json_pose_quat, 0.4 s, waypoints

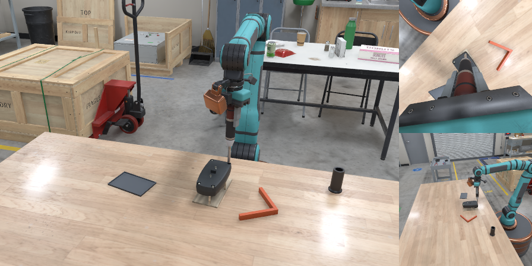R 471 -3 244, 0 -1 -100, 44 90 0, 33. Camera 1648 191 787, -87 -23 -44, -26 97 1
{"arm": {"position": [0.471, -0.003, 0.244], "rotation": [0.003, 0.228, 0.974, -0.002], "gripper": 0.033}}

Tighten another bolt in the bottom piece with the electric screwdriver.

{"arm": {"position": [0.471, -0.003, 0.245], "gripper": 0.000}}
